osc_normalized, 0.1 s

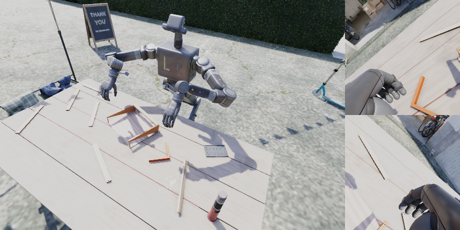R 511 -230 220, 0 -1 -100, 100 1 0, 50, tips 15 14 125, 21 79 125, 4 79 125, -12 80 122, -28 82 109. L 512 230 221, 0 0 -100, -100 1 0, 50, tips 15 -14 125, 21 -79 125, 4 -79 125, -12 -80 122, -28 -82 109. Base. Camera 1210 611 948, -68 -35 -65, -50 87 5

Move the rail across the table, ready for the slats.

[-0.018, 0.003, -0.017, 0.000, 0.001, 0.093, -0.04, 0.000, 0.000, 0.000, 0.000, 0.000, 0.000, 0.000, 0.000, 0.000, 0.000, 0.000, 0.000, 0.000, 0.000, 0.000, 0.005, -0.027, -0.016, 0.000, 0.001, -0.092, -0.04, 0.000, 0.000, 0.000, 0.000, 0.000, 0.000, 0.000, 0.000, 0.000, 0.000, 0.000, 0.000, 0.000, 0.000, 0.000, 0.000, 0.000, 0.000]
